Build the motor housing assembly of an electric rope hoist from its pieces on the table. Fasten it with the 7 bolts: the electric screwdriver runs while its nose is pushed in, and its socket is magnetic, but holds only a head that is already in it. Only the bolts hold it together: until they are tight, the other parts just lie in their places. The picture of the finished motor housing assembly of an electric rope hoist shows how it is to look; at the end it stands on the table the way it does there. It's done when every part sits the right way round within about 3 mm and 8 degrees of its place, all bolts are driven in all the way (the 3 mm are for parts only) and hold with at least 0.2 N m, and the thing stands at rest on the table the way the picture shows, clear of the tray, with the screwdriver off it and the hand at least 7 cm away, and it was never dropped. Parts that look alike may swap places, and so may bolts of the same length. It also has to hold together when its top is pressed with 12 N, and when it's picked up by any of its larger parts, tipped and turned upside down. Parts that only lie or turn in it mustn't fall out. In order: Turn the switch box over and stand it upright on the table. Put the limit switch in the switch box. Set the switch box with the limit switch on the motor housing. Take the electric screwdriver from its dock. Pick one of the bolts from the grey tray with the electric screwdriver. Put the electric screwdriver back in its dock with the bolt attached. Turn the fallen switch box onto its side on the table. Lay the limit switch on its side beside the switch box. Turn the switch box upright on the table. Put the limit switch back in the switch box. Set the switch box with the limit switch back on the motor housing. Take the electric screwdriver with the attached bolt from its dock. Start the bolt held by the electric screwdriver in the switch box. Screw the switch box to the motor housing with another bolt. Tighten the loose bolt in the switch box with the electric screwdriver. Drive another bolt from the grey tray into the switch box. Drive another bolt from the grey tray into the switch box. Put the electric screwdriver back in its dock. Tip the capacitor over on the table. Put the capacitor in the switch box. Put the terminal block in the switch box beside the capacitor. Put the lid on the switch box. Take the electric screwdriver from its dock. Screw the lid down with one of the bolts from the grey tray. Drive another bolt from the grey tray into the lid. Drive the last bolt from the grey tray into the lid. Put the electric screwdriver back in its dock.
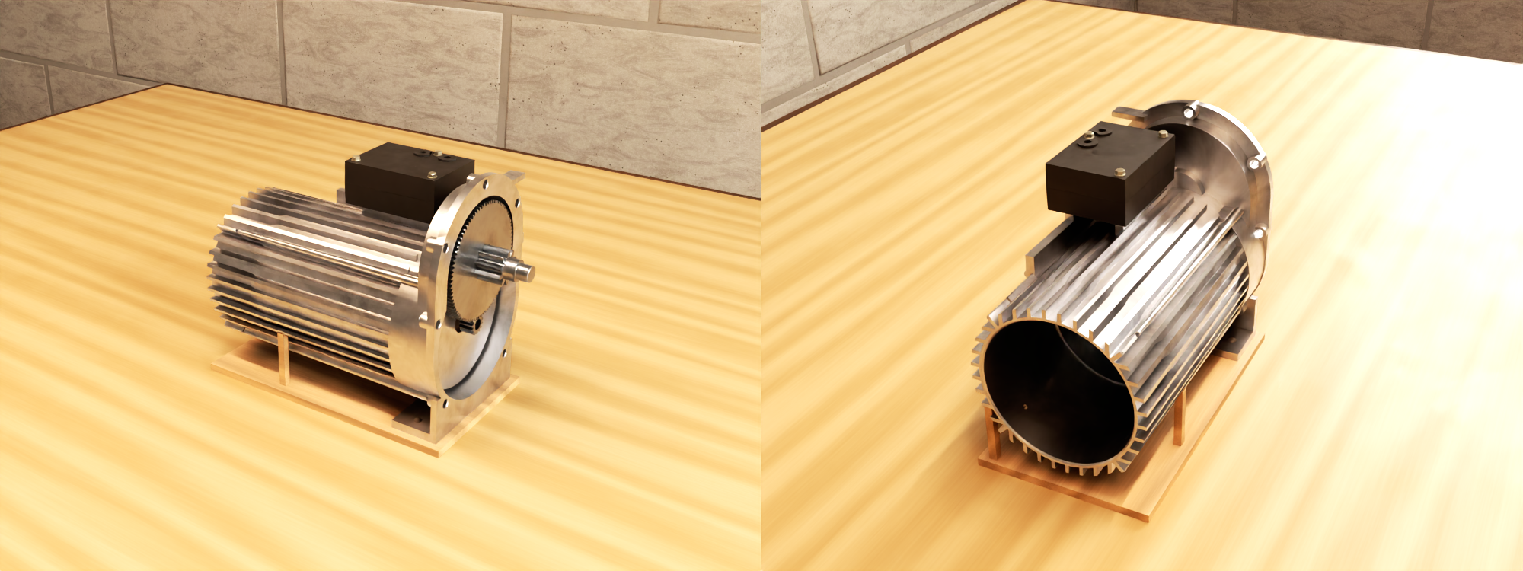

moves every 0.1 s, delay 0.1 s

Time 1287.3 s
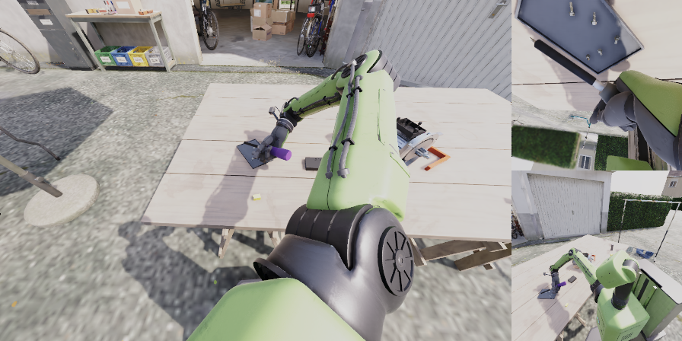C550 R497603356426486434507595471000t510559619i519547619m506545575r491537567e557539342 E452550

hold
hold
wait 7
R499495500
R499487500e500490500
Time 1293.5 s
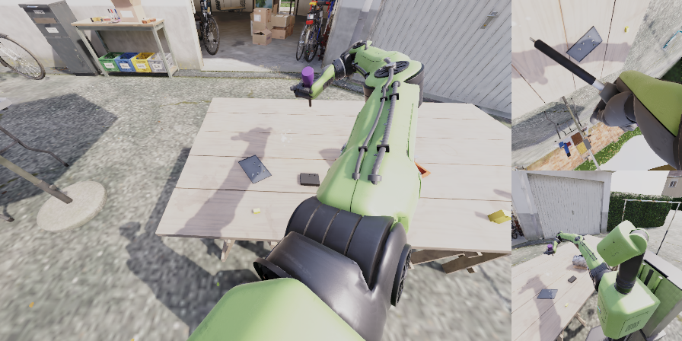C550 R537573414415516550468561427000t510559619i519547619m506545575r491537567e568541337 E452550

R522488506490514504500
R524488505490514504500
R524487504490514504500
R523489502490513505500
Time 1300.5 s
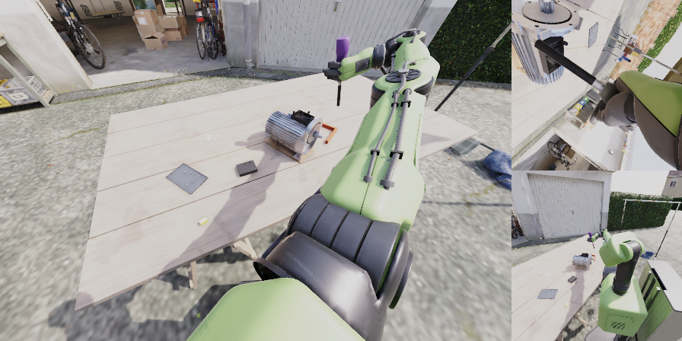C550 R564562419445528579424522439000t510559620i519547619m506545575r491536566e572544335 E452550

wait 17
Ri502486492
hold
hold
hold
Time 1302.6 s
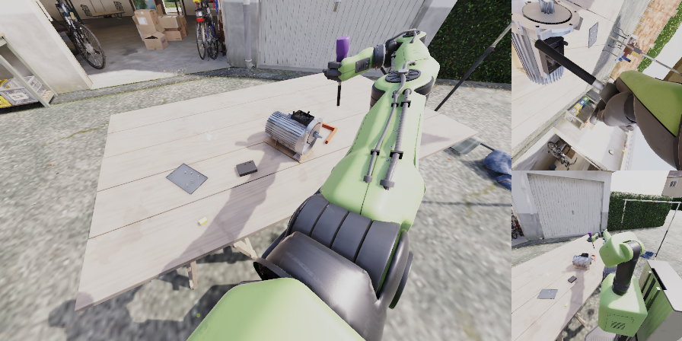C550 R564562419445528579424522439000t510559620i519547619m506545575r491536566e572544335 E452550

hold
R500498498500500502500
R501495498502500507500
R502493497503501511500
R502493497503501513500
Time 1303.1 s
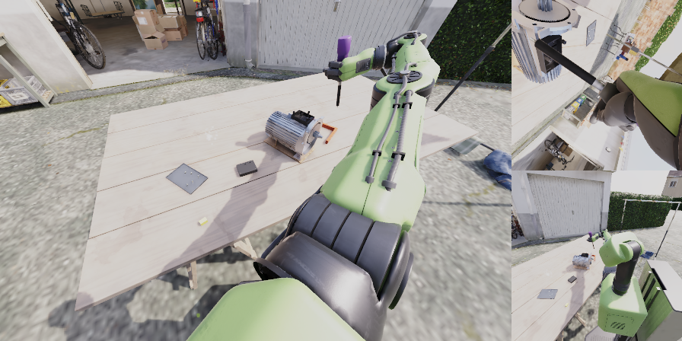C550 R564561418444524579423519440000t510559620i519547619m506545575r491536566e573545334 E452550

R500494498503500512500
R493495498503498510500
R486496499502496508500
R481498501500496504500
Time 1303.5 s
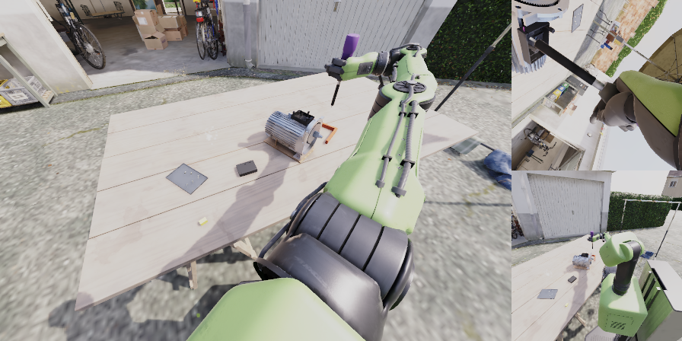C550 R563558418440510580421508440000t510559620i519547619m506545575r491536566e574549333 E452550

R478500501499495501500
R476499501500495500500
R477499501500496500500
R477499501499496499500
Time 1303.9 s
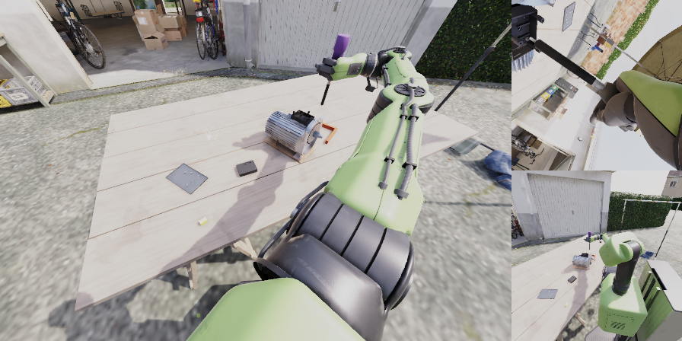C550 R554558419435506576425505434000t510559620i519547619m506545575r491536566e575550333 E452550

R481502501499497499500
R490510500
R498518499
R500521499500500500500
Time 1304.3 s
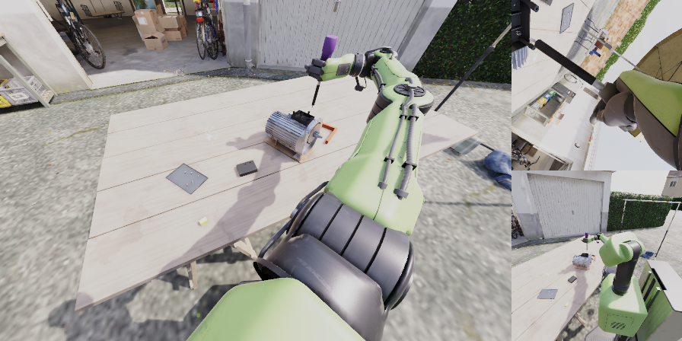C550 R547560419432507573427505431000t510559620i519547619m506545575r491536566e575551333 E452550

R500517499
R500508499
R500501499
hold
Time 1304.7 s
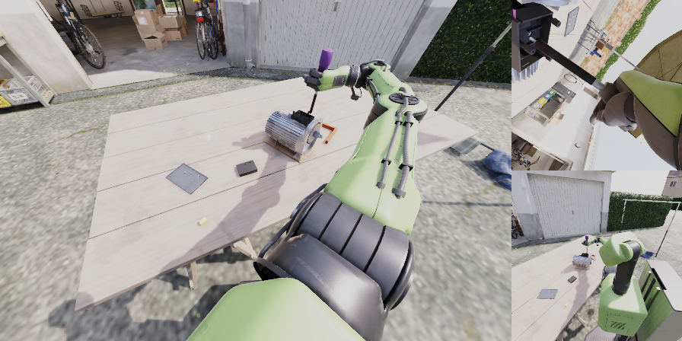C550 R546568419432506573427505432000t510559620i519547619m506545575r491536566e575555333 E452550

hold
hold
hold
hold
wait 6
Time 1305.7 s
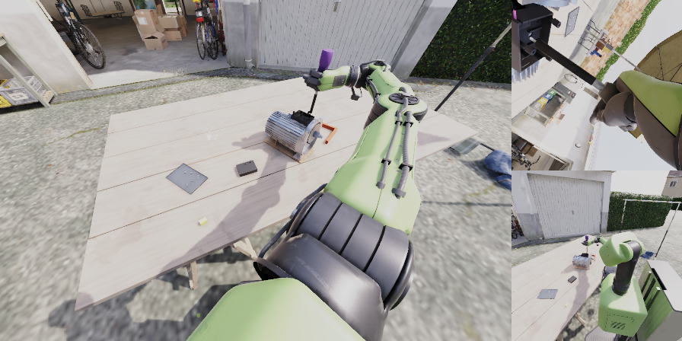C550 R547568419432506573427505432000t510559620i519547619m506545575r491536566e575555333 E452550

hold
hold
hold
hold
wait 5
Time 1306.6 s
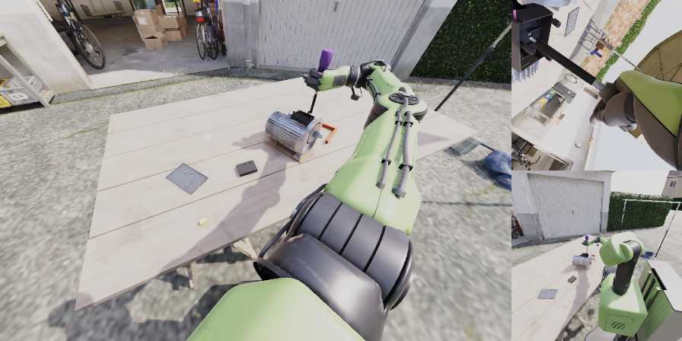C550 R547568419432506573427505432000t510559620i519547619m506545575r491536566e575555333 E452550

hold
hold
hold
hold
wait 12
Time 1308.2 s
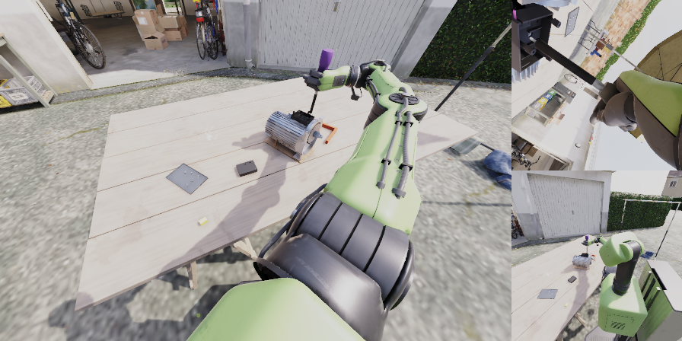C550 R547568419432506573427505432000t510559620i519547619m506545575r491536566e575555333 E452550

hold
hold
hold
hold
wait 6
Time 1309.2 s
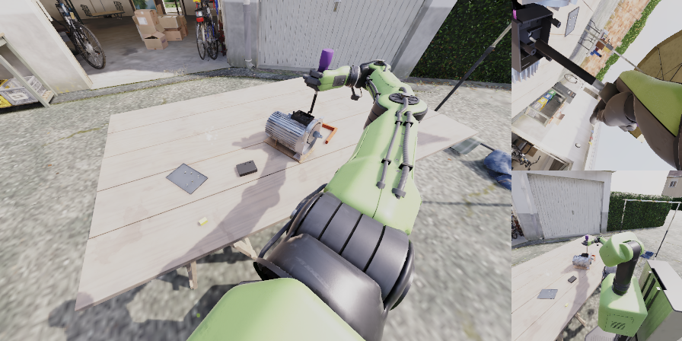C550 R547568419432506573427505432000t510559620i519547619m506545575r491536566e575555333 E452550

hold
hold
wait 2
R500500499
R500503499
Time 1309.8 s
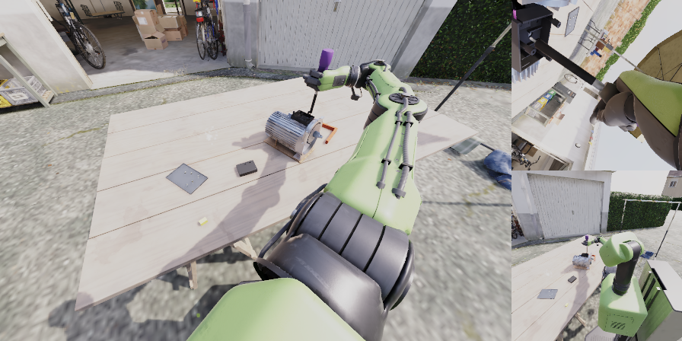C550 R547568419432506573427505432000t510559620i519547619m506545575r491536566e575555333 E452550

R500505499
R500505499
R500504500
R500504500500501499500e500501500
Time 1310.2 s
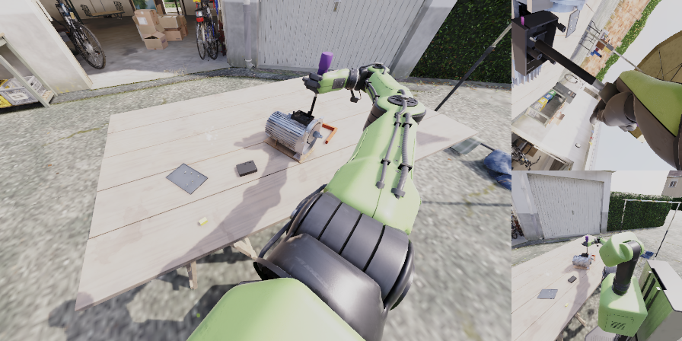C550 R547570419432506573427505432000t510559620i519547619m506545575r491536566e575556333 E452550

R500502500
R500501498
hold
hold
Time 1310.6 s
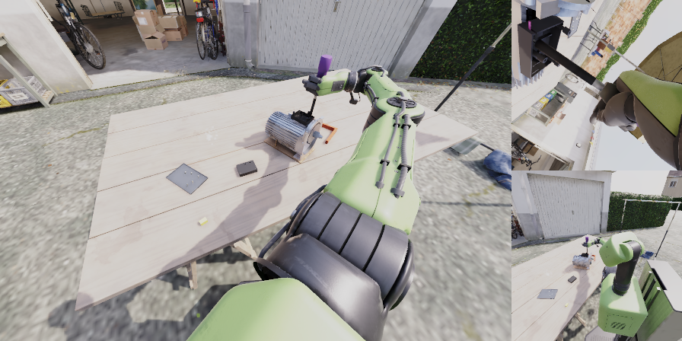C550 R547572419432506573427505432000t510559620i519547619m506545575r491536566e575557333 E452550

R499499500
hold
hold
hold
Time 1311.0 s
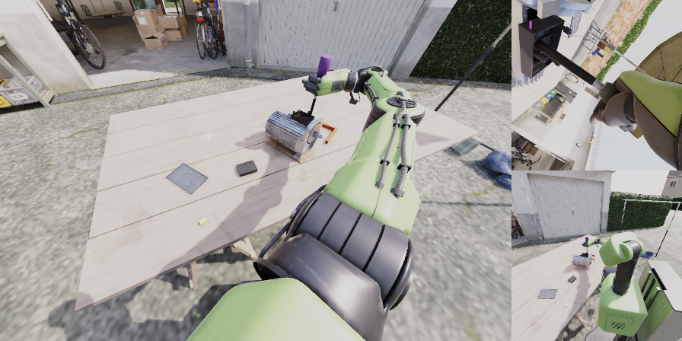C550 R547572419432507573427505432000t510559620i519547619m506545575r491536566e575557333 E452550

hold
hold
hold
hold
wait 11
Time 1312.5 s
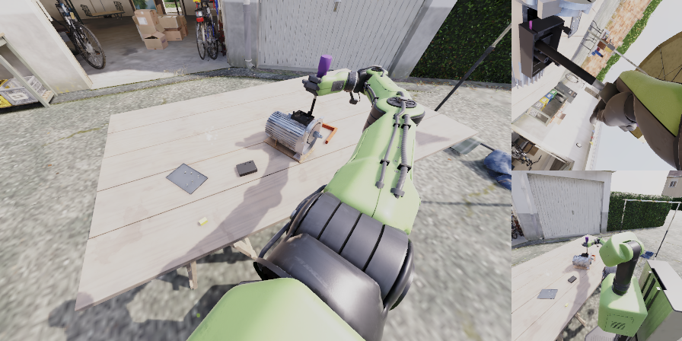C550 R547572419432507573427505432000t510559620i519547619m506545575r491536566e575557333 E452550

hold
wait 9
R500499500
R499499501499501500500
hold
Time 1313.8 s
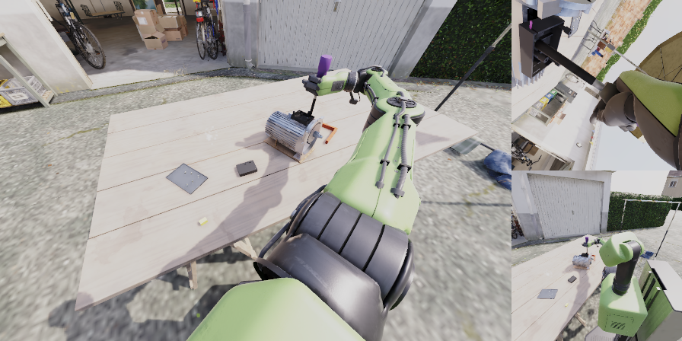C550 R547572419433507574427505432000t510559620i519547619m506545575r491536566e575557333 E452550

hold
R500499499
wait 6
R500501499
R500503499
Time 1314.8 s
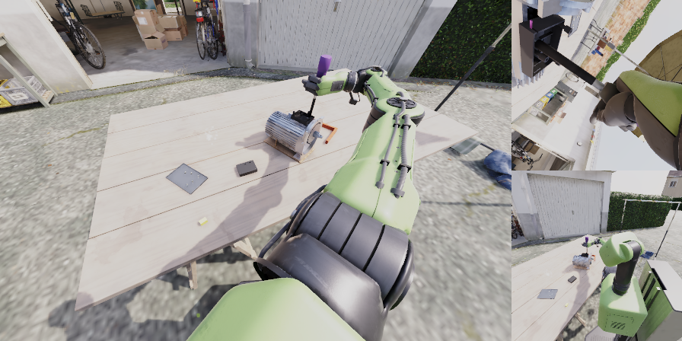C550 R547572420433507574426505433000t510559620i519547619m506545575r491536566e575557333 E452550

R500503500
R500502500
R500503500500500499500
hold
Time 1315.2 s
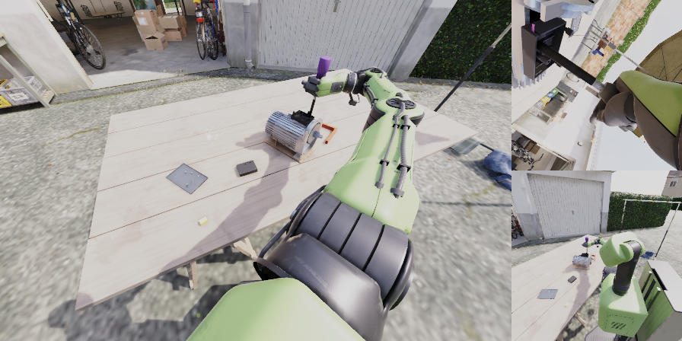C550 R547573420433507574426505433000t510559620i519547619m506545575r491536566e575558333 E452550

hold
hold
hold
hold
Rr500501496
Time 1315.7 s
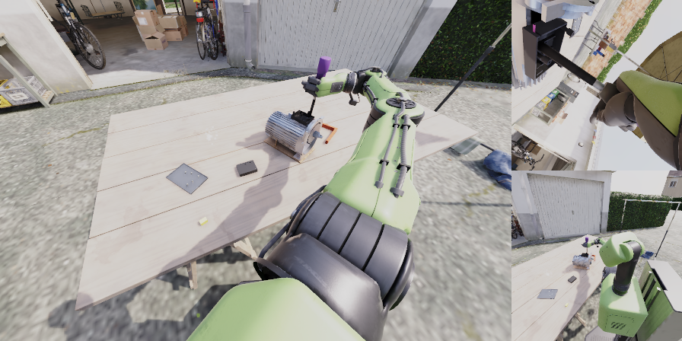C550 R547573420433508574426506433000t510559620i519547619m506545575r491536566e575557333 E452550

hold
hold
R500501500
R500499501
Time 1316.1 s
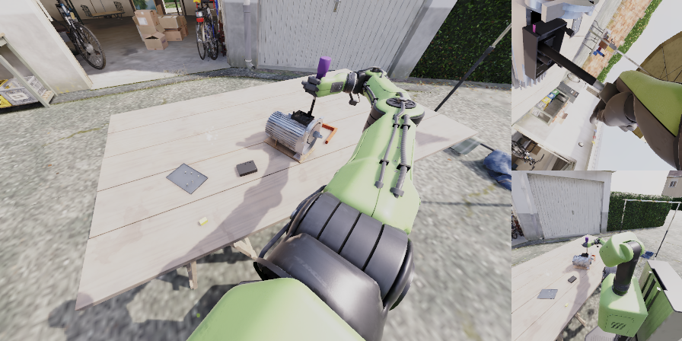C550 R547573420433508574426506433000t510559620i519547619m506545575r491536566e575557333 E452550

R500496501
R500496501
hold
hold
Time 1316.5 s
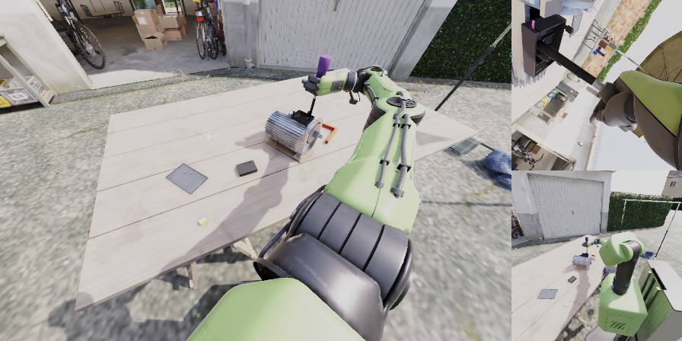C550 R547572420433507574426506433000t510559620i519547619m506545575r491536566e575557333 E452550

hold
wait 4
R500499500499500500500
hold
R500499499
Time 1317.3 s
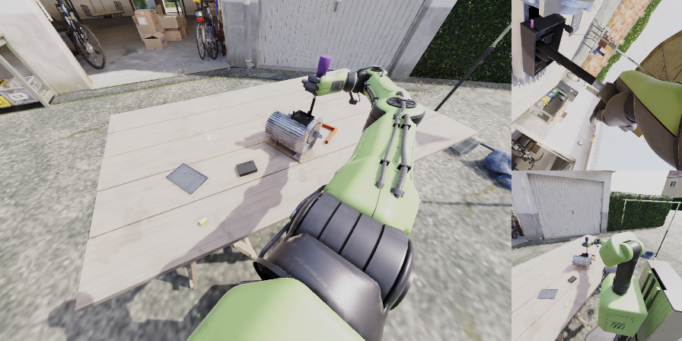C550 R547572420434507575426505433000t510559620i519547619m506545575r491536566e575557333 E452550

hold
R499499499500500500500
hold
hold
hold
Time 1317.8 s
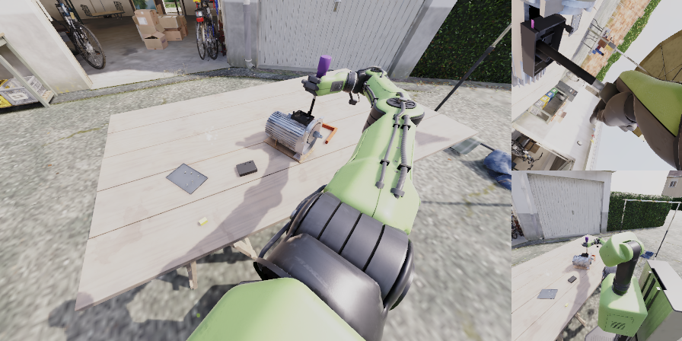C550 R547572420433506574426505433000t510559620i519547619m506545575r491536566e575557333 E452550

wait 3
R500500499
R500502499
R499503499
hold
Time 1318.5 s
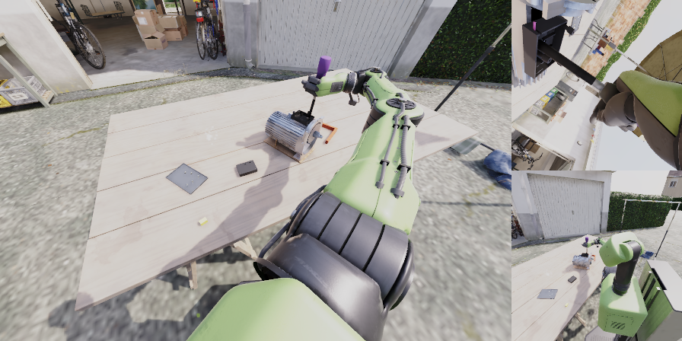C550 R547573420434506574426505433000t510559620i519547619m506545575r491536566e575558333 E452550

hold
R500499499
Rt510523486
hold
